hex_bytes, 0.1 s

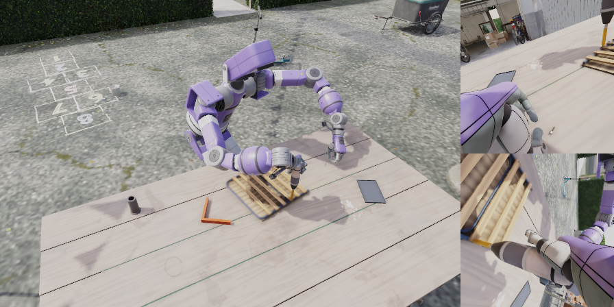R 322 873 892, 76 63 -15, 1 22 97, 0, tips 71 93 79, 21 35 82, 5 37 71, -12 43 47. L 526 1034 1167, -30 95 -8, -28 0 96, 4, tips 18 -33 106, 18 -61 108, 6 -44 75, -10 -40 66. Base. Camera 1063, -1 64 76, 100 1 0

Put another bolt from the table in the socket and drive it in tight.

7FC805802800800800FFF800800800800800800800800800800800800800800800800800800F47800800800800800800800800800800800800800800800
